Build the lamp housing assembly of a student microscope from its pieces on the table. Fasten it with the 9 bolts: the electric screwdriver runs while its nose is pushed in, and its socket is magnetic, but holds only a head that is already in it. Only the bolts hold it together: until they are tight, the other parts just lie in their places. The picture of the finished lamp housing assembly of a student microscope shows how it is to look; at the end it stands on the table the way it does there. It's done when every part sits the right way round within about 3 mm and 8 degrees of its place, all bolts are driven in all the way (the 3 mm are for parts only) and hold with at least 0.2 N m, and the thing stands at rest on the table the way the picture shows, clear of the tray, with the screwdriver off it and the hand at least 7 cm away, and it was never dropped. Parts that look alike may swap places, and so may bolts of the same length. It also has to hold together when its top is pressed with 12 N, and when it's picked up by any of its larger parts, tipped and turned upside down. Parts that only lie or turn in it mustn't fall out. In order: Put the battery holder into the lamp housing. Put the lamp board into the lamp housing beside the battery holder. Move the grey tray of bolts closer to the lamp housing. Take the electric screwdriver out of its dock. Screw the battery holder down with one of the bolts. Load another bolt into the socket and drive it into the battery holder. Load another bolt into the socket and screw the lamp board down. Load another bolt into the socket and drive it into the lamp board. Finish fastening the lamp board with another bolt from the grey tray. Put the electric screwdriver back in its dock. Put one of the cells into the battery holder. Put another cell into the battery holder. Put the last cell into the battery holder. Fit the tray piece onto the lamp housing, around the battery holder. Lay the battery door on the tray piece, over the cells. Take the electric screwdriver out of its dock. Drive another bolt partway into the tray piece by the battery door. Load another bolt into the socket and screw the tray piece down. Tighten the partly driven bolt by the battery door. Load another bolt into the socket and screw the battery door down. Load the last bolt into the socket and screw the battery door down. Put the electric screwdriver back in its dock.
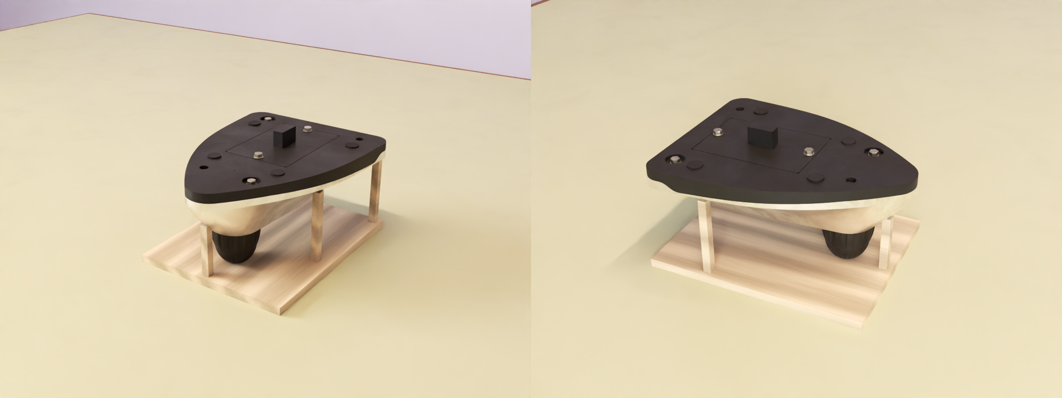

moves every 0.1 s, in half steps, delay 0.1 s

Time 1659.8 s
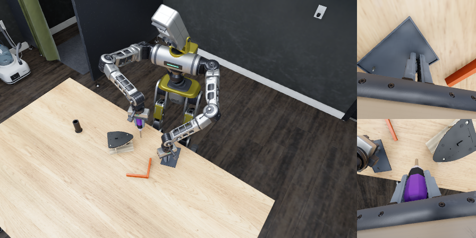C550 R456806491501600499402501518032e410740547 L496864470500600500410500456006e555775492

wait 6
L502500500
L504500498
L506500498
L506500498
hold
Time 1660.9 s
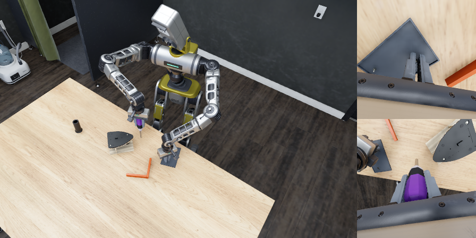C550 R456806491501600499402501518032e410740547 L496864469500600500410500456006e556775492

L502500500500500500514
L500500500500500500505
L500500500500500500497
hold
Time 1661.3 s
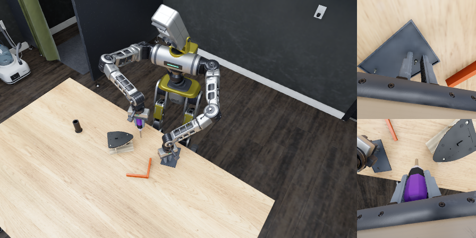C550 R456806491501600499402501518032e410740547 L497864469500600500410500456011e556775492

L500500500500500500497
hold
L500500500500500500497
hold
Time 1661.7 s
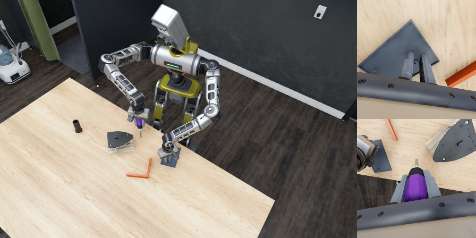C550 R456806491501600499402501518032e410740547 L497864469500600500410500456014e556775492

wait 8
L500498502
L500494502
L500486504
L496476508
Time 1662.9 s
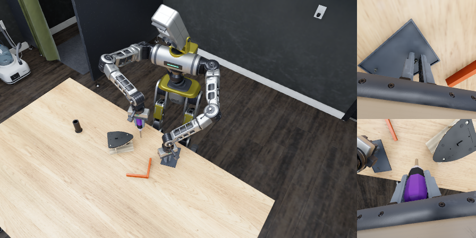C550 R456806491501600499402501518032e410740547 L497863469500600500410500456011e557775492

L495472512500500500497
L493470516
L493476514
L494484510
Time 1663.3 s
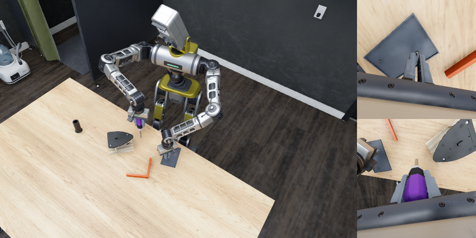C550 R456806491501600499402501518032e410740547 L496857472500600500410500456006e558772492

L496490506
hold
hold
hold
